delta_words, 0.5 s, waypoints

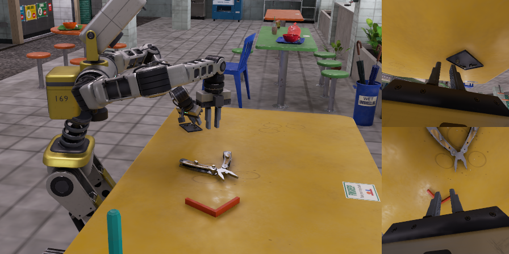R 82 505 1432, 0 100 0, 91 0 42, 22. L 36 682 1976, 36 78 51, -81 0 58, 23. Base. Camera 747, 0 34 94, 100 -1 0

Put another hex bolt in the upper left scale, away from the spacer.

R right 0 tipaway 0 L left 8 down 17 away 61 tipaway 1 ccw 10 tipright 1 open 1 B500500500
